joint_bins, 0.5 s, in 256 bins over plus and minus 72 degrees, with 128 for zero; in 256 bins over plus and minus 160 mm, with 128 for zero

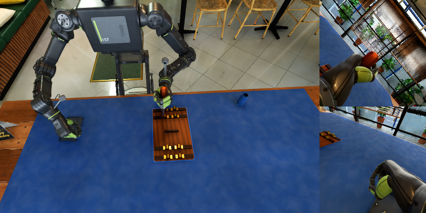R joints 27 42 -27 96 65 -60 16, 512 -194 60, -11 43 -90, 97 26 1, 0, tips 18 39 106, 19 52 108, 6 45 64, -11 43 57, -22 42 51. L joints -1 39 -13 129 -20 -28 141, 496 196 268, 68 -73 6, -73 -68 -11, 0, tips 35 -64 102, 20 -37 68, 6 -36 68, -9 -32 64, -22 -30 62. Torso joints 391. Base. Camera 860 225 824, -53 0 -85, 4 100 -2

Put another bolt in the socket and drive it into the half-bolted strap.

116 106 137 131 128 149 160 0 128 128 128 128 128 128 128 128 128 128 128 128 128 128 128 170 116 105 121 141 103 116 0 128 128 128 128 128 128 128 128 128 128 128 128 128 127 127 128 128 128 128
